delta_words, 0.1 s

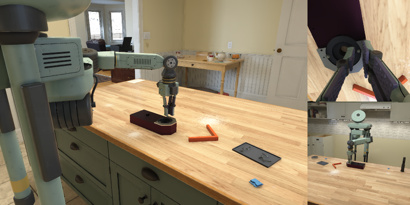R 69 377 973, 0 100 0, 82 0 58, 15. Base. Camera 1222, 0 32 95, 100 1 0

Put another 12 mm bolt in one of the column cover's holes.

R right 13 up 13 near 8 tipaway 1 cw 1 tipleft 1 open 25 B500500500
